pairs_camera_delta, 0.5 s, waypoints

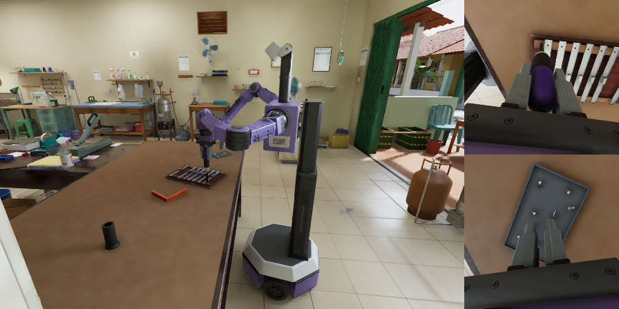R -80 -55 1763, -10 100 0, -95 -9 29, 14. L -138 12 1203, -1 95 33, -86 -17 49, 30. Base. Camera 581, 0 -95 -33

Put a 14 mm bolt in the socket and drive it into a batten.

R: position x=+0 y=+0 z=+0 | L: position x=+0 y=+3 z=+1 rotation rx=+0.2 ry=+0.2 rz=-0.3 grip=-30 | base forward=+0 left=+0 turn_left=+0.0
